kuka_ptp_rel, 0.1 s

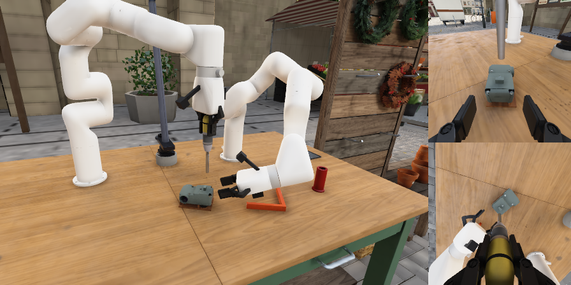R joints 26 7 23 100 -3 74 123, 405 43 283, -1 -1 -100, -96 -29 1, 31. L joints -31 43 39 116 39 70 -141, 436 97 76, -48 -82 -32, -86 51 -1, 74. Camera 1054 -230 480, -86 39 -33, 41 91 3

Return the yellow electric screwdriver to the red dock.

R: PTP_REL {A1 0.52, A2 0.67, A3 -0.38, A4 -0.95, A5 -0.08, A6 0.23, A7 5.93}
R: GRIP(0.0)
L: PTP_REL {A1 -2.84, A2 -3.08, A3 1.60, A4 2.18, A5 2.98, A6 1.27, A7 -0.28}
L: GRIP(67.8)
